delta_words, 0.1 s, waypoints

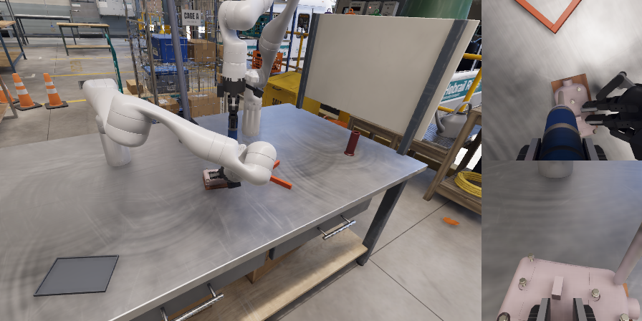R -39 492 721, -33 61 72, 91 0 41, 19. L -10 313 787, 0 100 0, 3 0 -100, 33. Camera 554, 3 52 86, 100 -6 0

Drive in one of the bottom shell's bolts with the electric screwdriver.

R left 1 down 8 tipnear 1 cw 1 L down 3 away 1 tipaway 0 close 13
